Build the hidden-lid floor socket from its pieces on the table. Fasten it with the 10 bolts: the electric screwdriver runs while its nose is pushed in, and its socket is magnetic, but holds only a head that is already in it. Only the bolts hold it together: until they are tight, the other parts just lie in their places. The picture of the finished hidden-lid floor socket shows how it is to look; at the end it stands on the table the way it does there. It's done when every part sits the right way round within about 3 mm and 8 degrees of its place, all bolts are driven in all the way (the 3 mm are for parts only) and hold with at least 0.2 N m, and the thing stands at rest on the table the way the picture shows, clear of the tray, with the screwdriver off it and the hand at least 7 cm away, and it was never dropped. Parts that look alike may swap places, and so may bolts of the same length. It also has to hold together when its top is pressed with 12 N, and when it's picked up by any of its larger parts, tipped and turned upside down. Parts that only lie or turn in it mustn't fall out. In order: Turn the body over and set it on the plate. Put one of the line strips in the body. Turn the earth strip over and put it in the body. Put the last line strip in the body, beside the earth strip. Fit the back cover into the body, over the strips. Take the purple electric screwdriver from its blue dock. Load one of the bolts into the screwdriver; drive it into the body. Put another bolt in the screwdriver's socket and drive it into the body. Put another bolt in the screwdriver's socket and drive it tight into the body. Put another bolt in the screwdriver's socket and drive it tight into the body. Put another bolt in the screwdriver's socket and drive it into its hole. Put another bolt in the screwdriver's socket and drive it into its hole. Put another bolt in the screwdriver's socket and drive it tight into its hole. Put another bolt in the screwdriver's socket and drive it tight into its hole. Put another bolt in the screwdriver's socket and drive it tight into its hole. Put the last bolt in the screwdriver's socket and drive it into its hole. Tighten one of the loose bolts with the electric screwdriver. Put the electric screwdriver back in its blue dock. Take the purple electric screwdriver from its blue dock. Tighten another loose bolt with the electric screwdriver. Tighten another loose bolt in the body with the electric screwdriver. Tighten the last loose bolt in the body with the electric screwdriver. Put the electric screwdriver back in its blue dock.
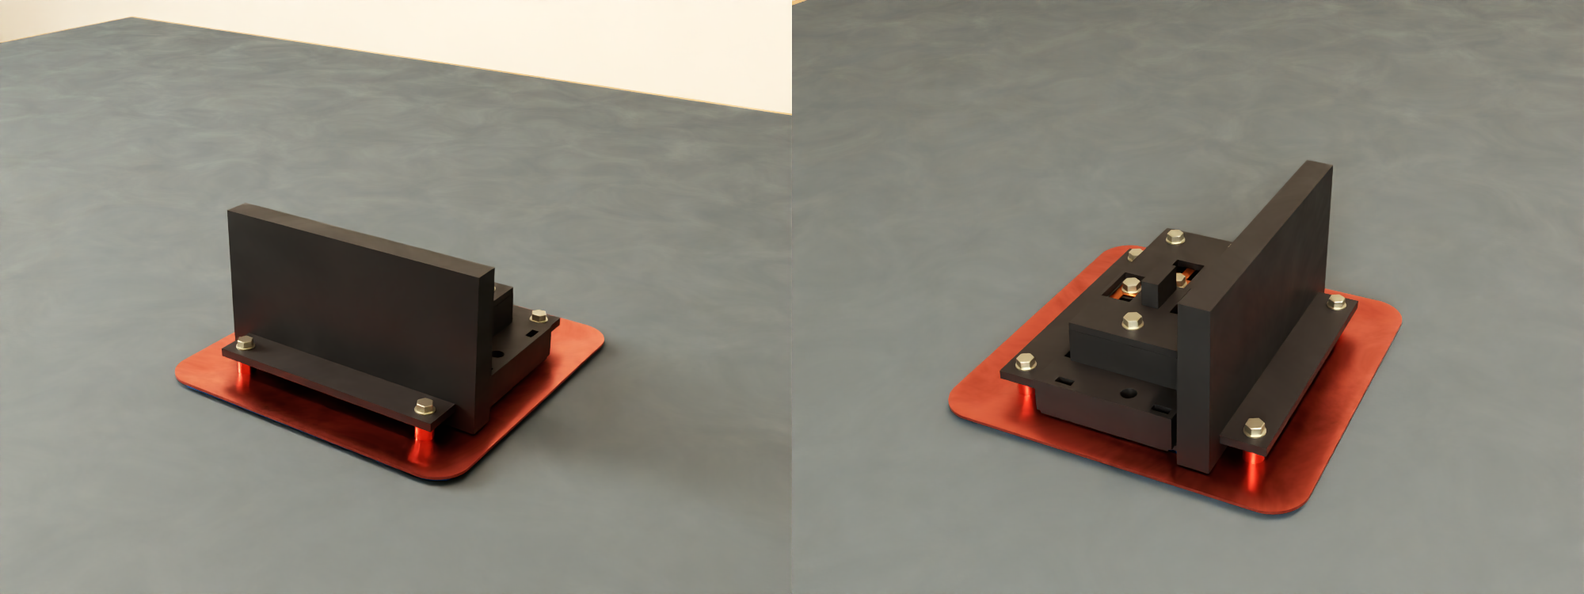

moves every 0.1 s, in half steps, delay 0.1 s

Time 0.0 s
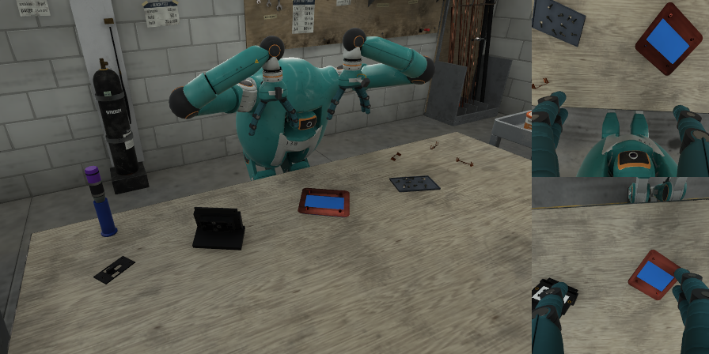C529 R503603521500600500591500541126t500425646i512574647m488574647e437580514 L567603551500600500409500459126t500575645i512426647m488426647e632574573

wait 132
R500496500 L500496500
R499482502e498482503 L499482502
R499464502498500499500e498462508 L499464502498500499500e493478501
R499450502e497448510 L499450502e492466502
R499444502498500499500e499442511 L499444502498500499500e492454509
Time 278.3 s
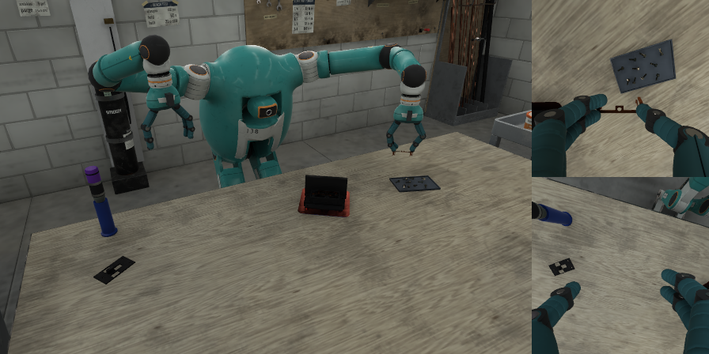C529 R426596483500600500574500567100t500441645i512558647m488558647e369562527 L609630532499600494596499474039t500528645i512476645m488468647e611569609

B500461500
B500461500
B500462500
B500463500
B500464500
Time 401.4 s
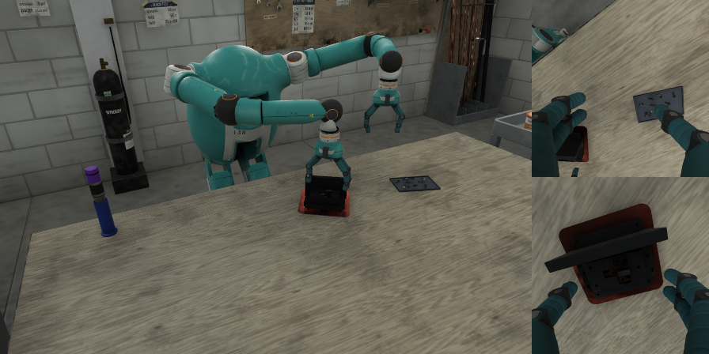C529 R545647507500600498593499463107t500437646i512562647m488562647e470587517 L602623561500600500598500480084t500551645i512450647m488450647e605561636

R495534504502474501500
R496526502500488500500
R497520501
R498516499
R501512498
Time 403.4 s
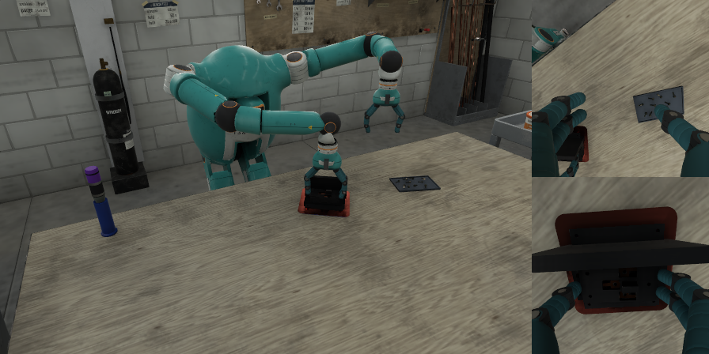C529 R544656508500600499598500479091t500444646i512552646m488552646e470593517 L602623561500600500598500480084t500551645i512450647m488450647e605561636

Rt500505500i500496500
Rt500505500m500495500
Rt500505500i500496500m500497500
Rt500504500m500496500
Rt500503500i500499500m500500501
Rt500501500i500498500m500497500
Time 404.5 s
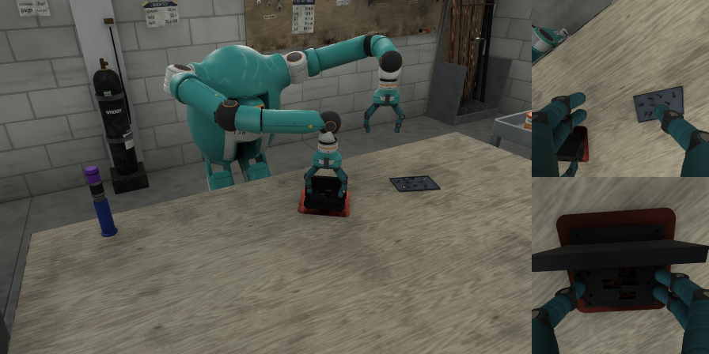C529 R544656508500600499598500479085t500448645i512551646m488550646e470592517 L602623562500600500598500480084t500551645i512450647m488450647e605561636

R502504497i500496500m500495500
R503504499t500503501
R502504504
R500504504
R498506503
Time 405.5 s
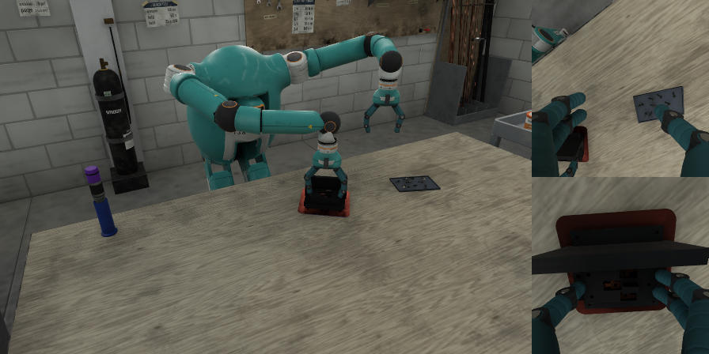C529 R544656508501600499598499479084t500448646i512550646m488548646e470593517 L602623562500600500598500480084t500551645i512450647m488450647e605561636

R498508495t500501500i500501500m500503500
R501510498
R503508502t500501500i500498500m500498500
R504504505
R502504504
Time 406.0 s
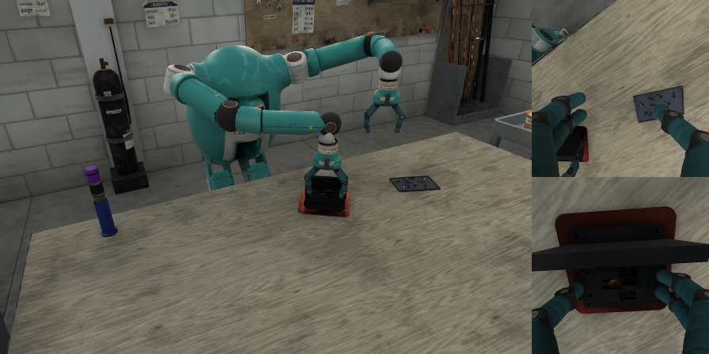C529 R544656508500600500598500479086t500447645i512550646m488549646e471593518 L602623561500600500598500480084t500551645i512450647m488450647e605561636

R499506502t500502501i500501501m500502501
R496506500t500502501i500498501m500498501
Rt500501500i500501500m500503500
Rt500501500m500501500
hold
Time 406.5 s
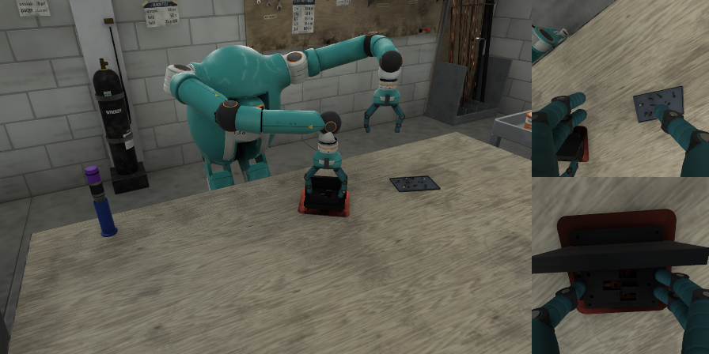C529 R544656508500600500598500479086t500447645i512551646m488551646e470593517 L602623562500600500598500480084t500551645i512450647m488450647e605561636

hold
Rt500502500i500495500m500494500
Rt500501500i500499500m500499500
Rt500501501
Rt500502501i500497501m500496501
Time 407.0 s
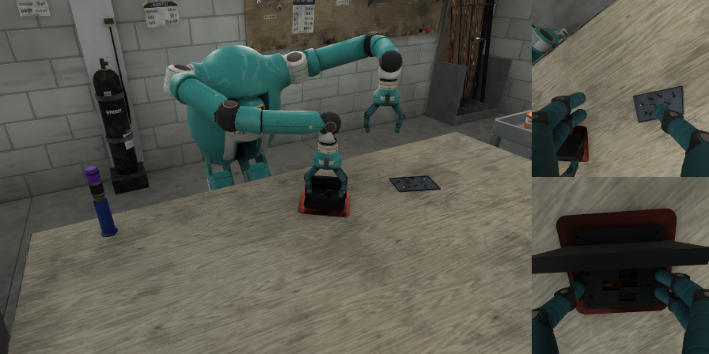C529 R544656508500600500598500479086t500447645i512551646m488550646e470593517 L602623562500600500598500480084t500551645i512450647m488450647e605561636

Rt500501501i500500501m500500501
Rt500503500i500495500m500494500
Rt500503500i500496500
Rt500501500i500499500m500501500
Ri500502500m500502500
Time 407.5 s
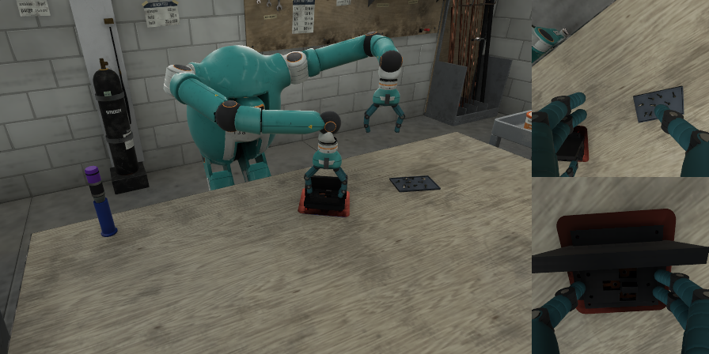C529 R544656508500600500598500479083t500448645i512549646m488548646e470593517 L602623562500600500598500480084t500551645i512450647m488450647e605561636

Rt500501500i500498500m500497500
hold
hold
Rt500502501i500500501m500501501
hold
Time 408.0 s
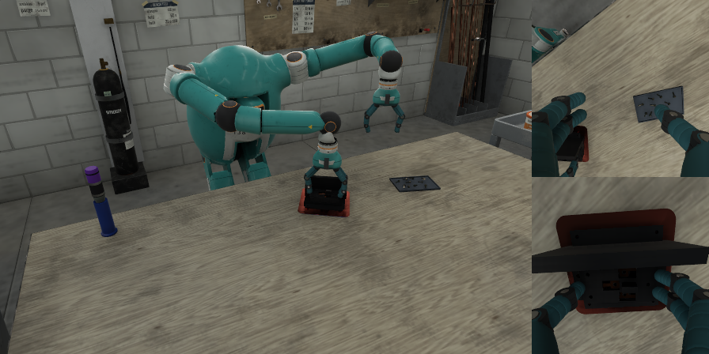C529 R544656508500600500598500479083t500448645i512549646m488547646e470593517 L602623562500600500598500480084t500551645i512450647m488450647e605561636

Rt500502500i500498500m500498500
R501502498500496500500m500495500
R501502498500492500500t500503500i500495500
R501506498500492500500t500501501i500501501m500502501
hold
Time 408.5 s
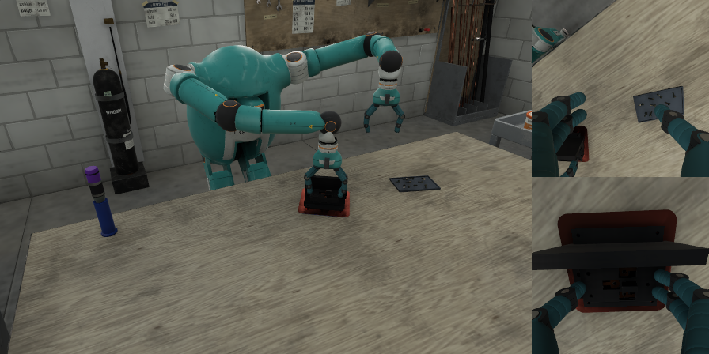C529 R544656508500600500599500483083t500448645i512549646m488547647e470593517 L602623562500600500598500480084t500551645i512450647m488450647e605561636

R500506500i500502500
Rt500503500i500496500m500495500
Rt500503500i500498500m500499500
Rt500502500i500499500
hold
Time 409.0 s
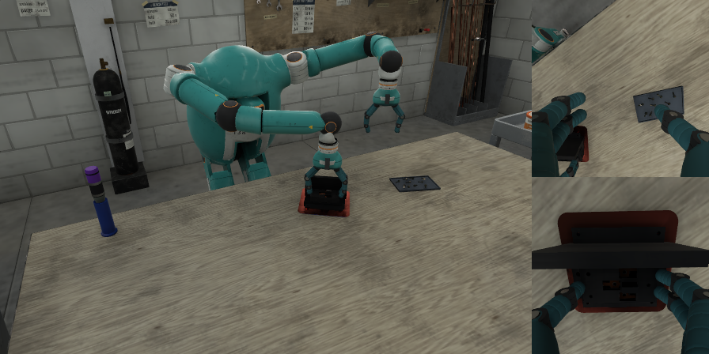C529 R544656508500600500599500484085t500448645i512550647m488550647e470593517 L602623562500600500598500480084t500551645i512450647m488450647e605561636

Rt500502500i500496500m500495500
Ri500494500
Rt500505501m500493500
Rt500504501
Rt500501501i500502501m500503500
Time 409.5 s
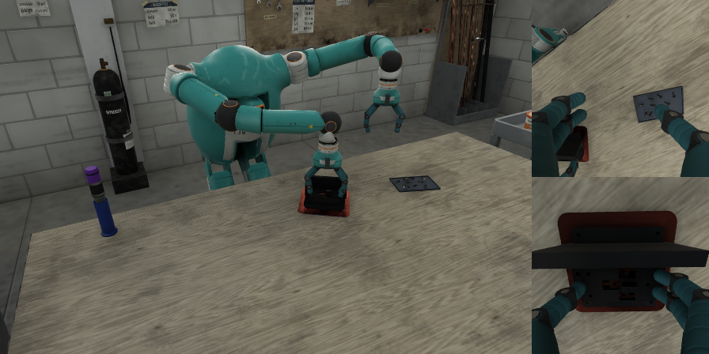C529 R544655508500600500599500484081t500449645i512548646m488547647e470593517 L602623562500600500598500480084t500551645i512450647m488450647e605561636

hold
Rt500499500
hold
Rt500501500i500499500
hold
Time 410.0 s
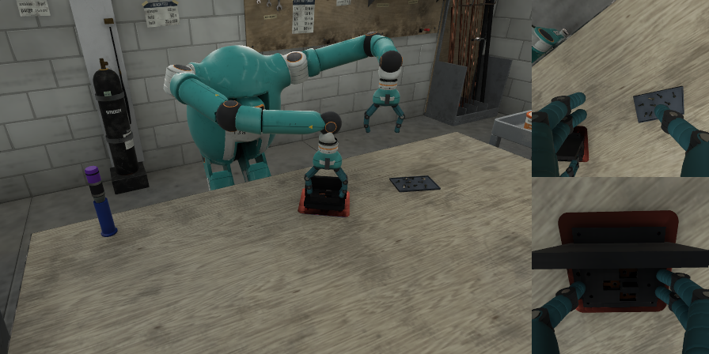C529 R544656508499600500599501484086t500448645i512552647m488551647e470593518 L602623562500600500598500480084t500551645i512450647m488450647e605561636

Rt500502501i500495500m500494500
hold
hold
hold
Rt500503500
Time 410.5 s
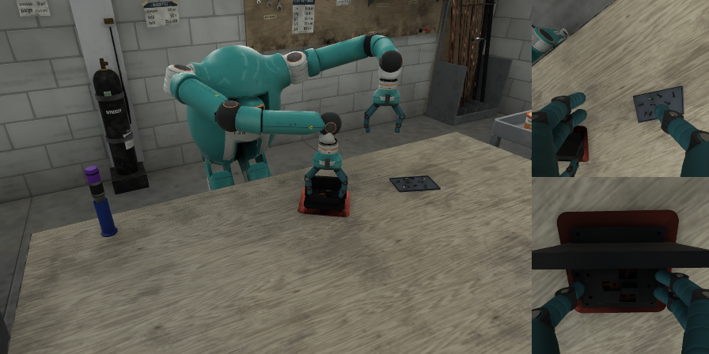C529 R544656508500600500599500484085t500447645i512550647m488549646e470593517 L602623562500600500598500480084t500551645i512450647m488450647e605561636

hold
Rt500501500i500498500m500498500
Rt500501500i500499500m500499500
Rt500499500i500501500m500501500
Rt500498500i500503500m500503500
Rt500497500i500504500m500504500
Rt500493500i500508500m500510500
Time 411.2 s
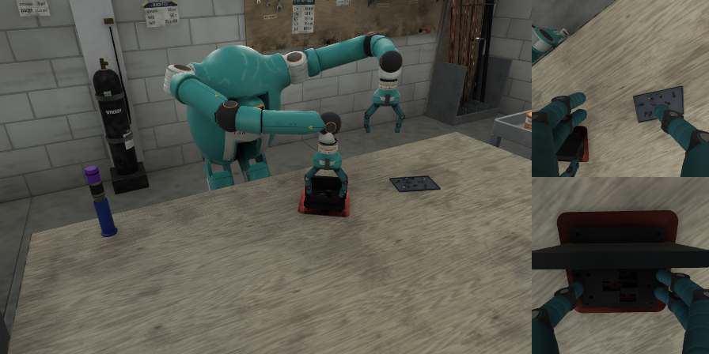C529 R544656508500600500599500484088t500445645i512551647m488550646e470593517 L602623561500600500598500480084t500551645i512450647m488450647e605561636

Rt500493500i500509500m500510500
Rm500508500
hold
hold
hold
hold
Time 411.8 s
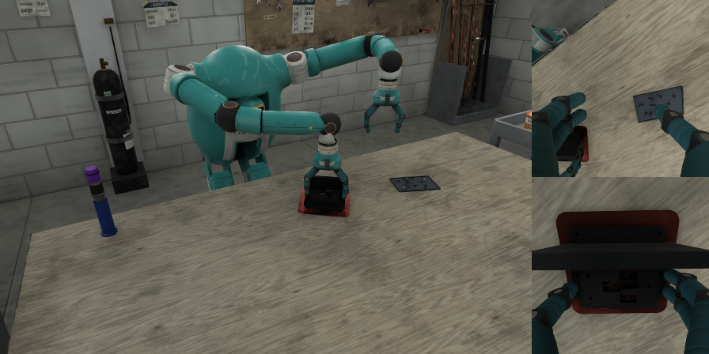C529 R544656508500600500599500484105t500438645i512561647m488560646e470593517 L602623561500600500598500480084t500551645i512450647m488450647e605561636

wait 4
R500498500
R500492500
R500484500
R501472498
R501462498
R501458498e500470496
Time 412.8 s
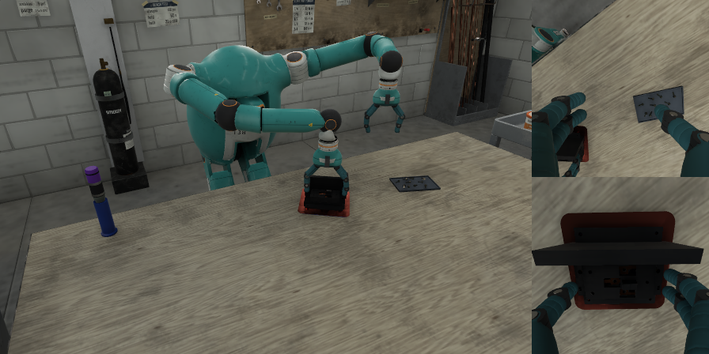C529 R544652508500600500599500484105t500438645i512561647m488560646e470590517 L602623561500600500598500480084t500551645i512450647m488450647e605561636

R498464499
R498472499
R497484501
hold
hold
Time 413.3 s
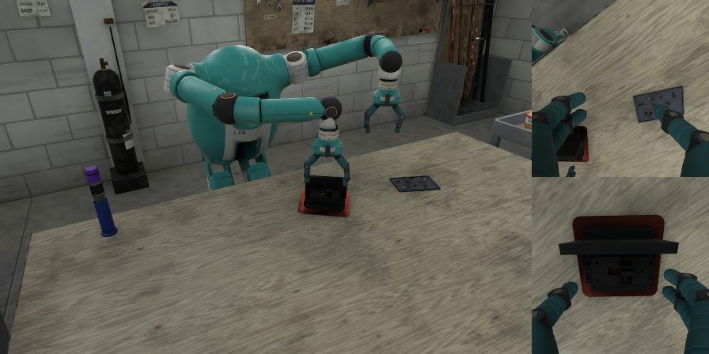C529 R544644507500600500599500484105t500438645i512561647m488560646e469586516 L602623561500600500598500480084t500551645i512450647m488450647e605561636

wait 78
Rt500503500i500498500m500497500
R500494500t500513500i500490500m500489500
R498484499t500514500i500488500m500487500
R486474497t500510500i500488500m500488500
R467466493500498500500t500505500i500495500m500494500
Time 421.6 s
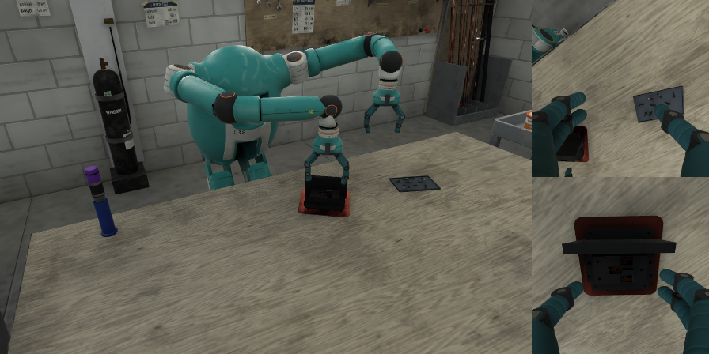C529 R543642507500600500599500484084t500450645i512552647m488550646e468584515 L602623561500600500598500480084t500551645i512450647m488450647e605561636

R442464488500496500500i500495500m500497500
R423468486500496500500t500495500m500496500
R412472485502496501500t500504501i500489500m500490500
R409474483502496501500t500516499i500484499m500484499e413488462
R407478482502494501500t500501500i500501500m500502500
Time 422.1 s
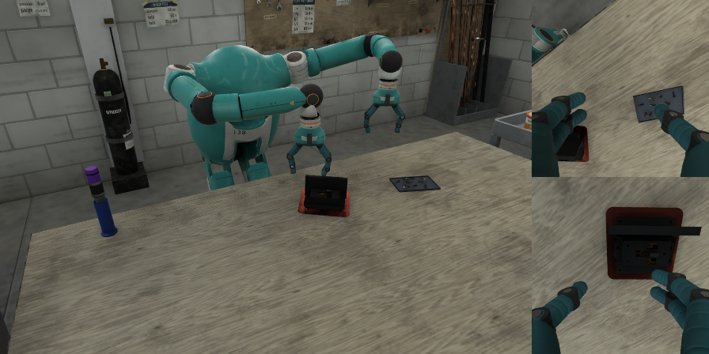C529 R525633504501600499599499487073t500452646i512542647m488541646e447582503 L602623561500600500598500480084t500551645i512450647m488450647e605561636

R404482483501494503500t500499499
R402484486501494503500t500493500
R405480490
R404478487502496501500
R404476483500494500500e406480500
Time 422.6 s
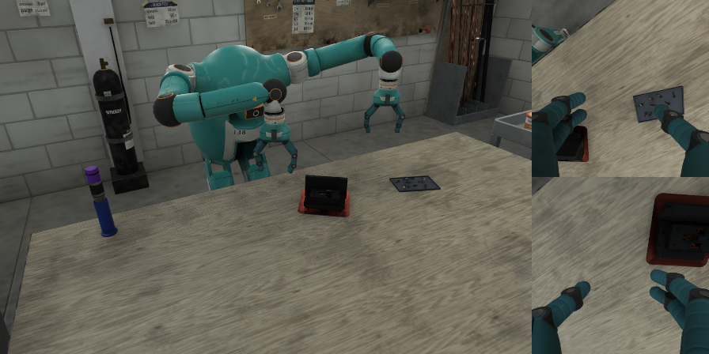C529 R501628500500600499600499492074t500454645i512545647m488545646e427580499 L602623561500600500598500480084t500551645i512450647m488450647e605561636

R407478482500494500500
R407480482502496501500
R403482480501496503500
R403482480501494503500
R402482482502494501500
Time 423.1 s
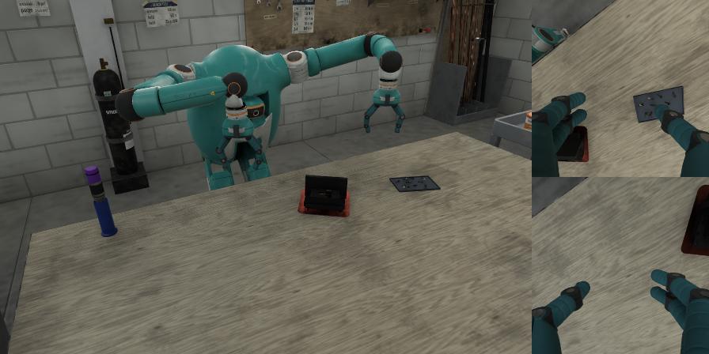C529 R474622495501600499600499496075t500453646i512545647m488545646e401576501 L602623561500600500598500480084t500551645i512450647m488450647e605561636

R404482483502494501500
R409478483
R410476481500496500500
R409476478500494500500
R405476476499494502500
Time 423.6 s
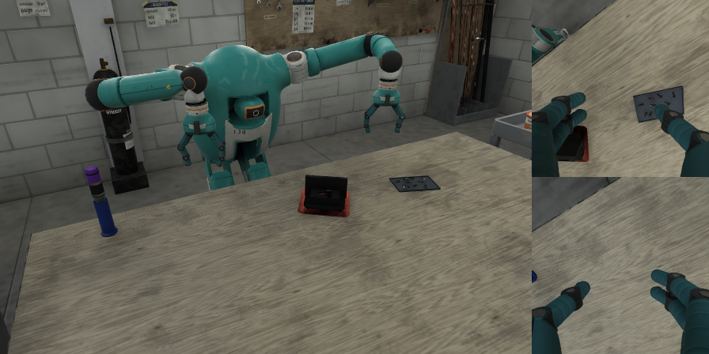C529 R448616490501600500600499502075t500453646i512545647m488545646e377570511 L602623561500600500598500480084t500551645i512450647m488450647e605561636

R404478478499496502500
R406480484502496501500
R406480484502494501500
R407482482500494500500
R407482482500496500500
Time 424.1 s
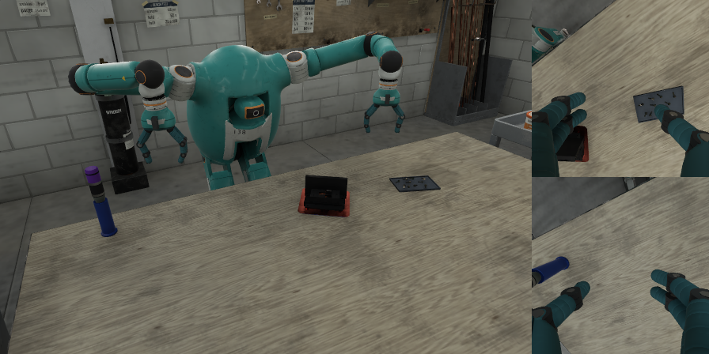C529 R422610484500600500600500507075t500453646i512545647m488545646e361562526 L602623561500600500598500480084t500551645i512450647m488450647e605561636

R407480482499496502500
R408478480499494502500
R408478480
R405478481500496500500
R404478483500494500500e490492526
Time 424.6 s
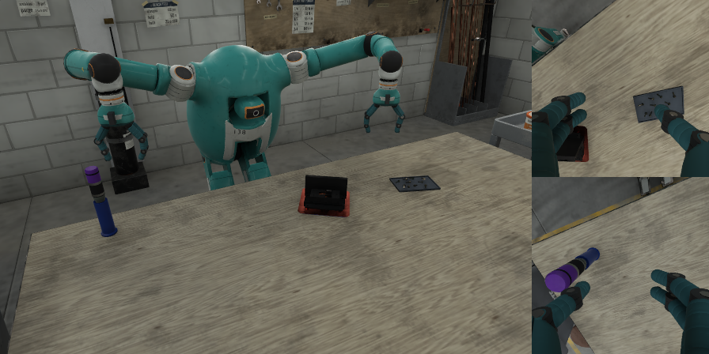C529 R396604479500600499599500511075t500453646i512545647m488545646e354554540 L602623561500600500598500480084t500551645i512450647m488450647e605561636

R417486485499494502500
R432498489499496502500
R455510495
R474516497
R489514499
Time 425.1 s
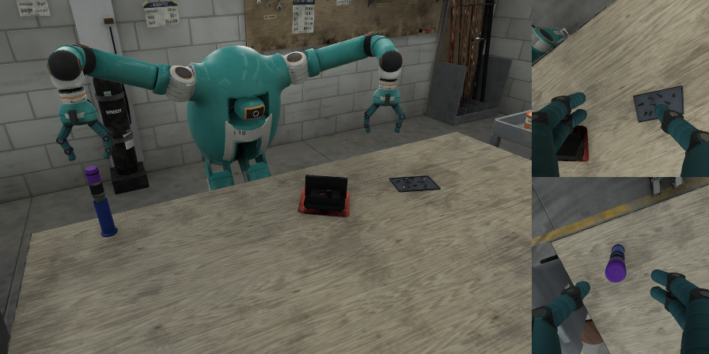C529 R376602475500600500599500516075t500453646i512545647m488545646e352552546 L602623561500600500598500480084t500551645i512450647m488450647e605561636

R497508501
hold
hold
hold
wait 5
R500504500
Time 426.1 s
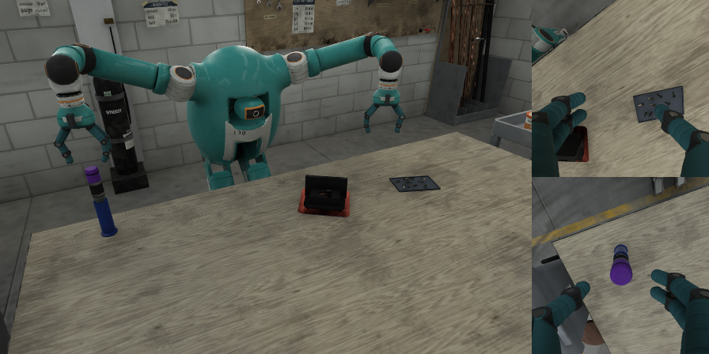C529 R374604475500600499599500515075t500453646i512545647m488545646e351552546 L602623561500600500598500480084t500551645i512450647m488450647e605561636

R502508501t500501500i500499500m500499500
R502516501
R502526501t500502500i500498500m500498500
R501544503500498500500t500505500i500496500m500496500
R501558503t500514499i500490500m500489500
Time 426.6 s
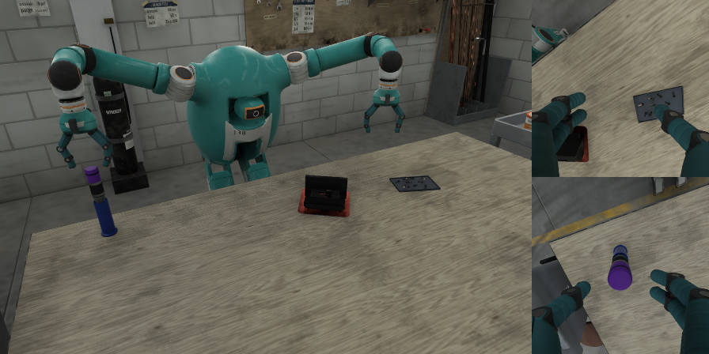C529 R375611475500600499599500516071t500455646i512544647m488544646e351552547 L602623561500600500598500480084t500551645i512450647m488450647e605561636

R499566502t500523496i500482498m500482498
R498570503t500527494i500478497m500478497
R501568503t500494501i500502500m500503501
R502560501t500490503i500504501m500505502
R502548501t500482504i500510502m500511502
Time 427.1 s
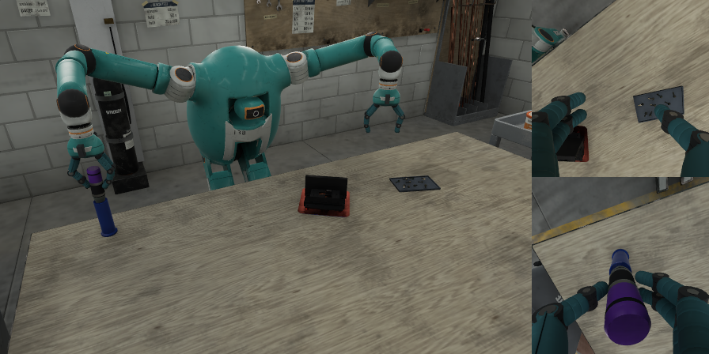C529 R375629476500600500599500516047t500468645i512532646m488532646e352553545 L602623561500600500598500480084t500551645i512450647m488450647e605561636

R500532500t500493501m500504500
R498522499t500498500
R498514499
R500508500
hold
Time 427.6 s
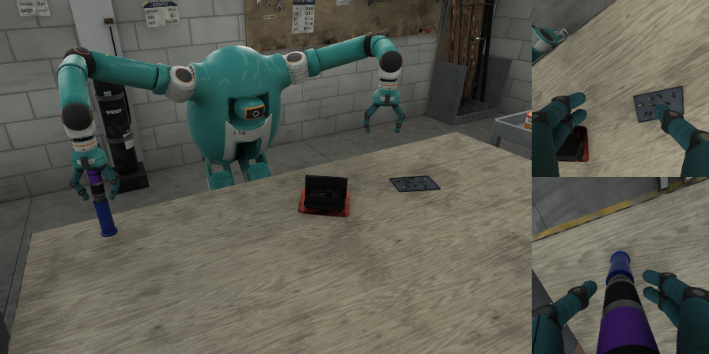C529 R374635476500600499599500516056t500462646i512535647m488536647e352554544 L602623561500600500598500480084t500551645i512450647m488450647e605561636

hold
R501500498t500503500i500497500m500498500
Rt500511500i500489500m500489500
Rt500512500i500488500m500488500
Rt500512500i500487500m500488500
Rt500513500i500488500m500488500
